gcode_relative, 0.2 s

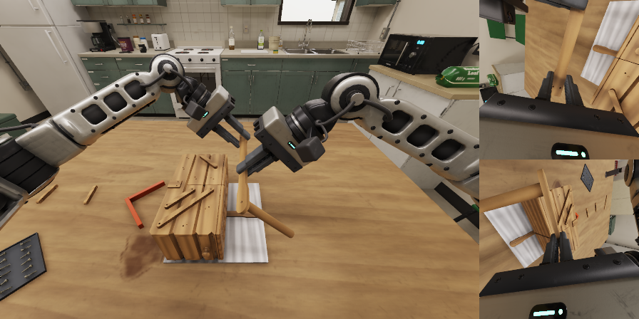R 386 -3 248, 0 71 -71, 0 71 71, 5. L 497 7 251, 0 -71 -71, 0 71 -71, 23. Base. Camera 126 2 481, 78 2 -62, 2 -100 0

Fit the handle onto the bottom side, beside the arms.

T1 G91 G1 X0.0 Y0.0 Z0.0 A0.0 B0.0 C0.0 S19.2
T2 G91 G1 X0.0 Y0.0 Z0.0 A0.0 B0.0 C0.0 S0.4
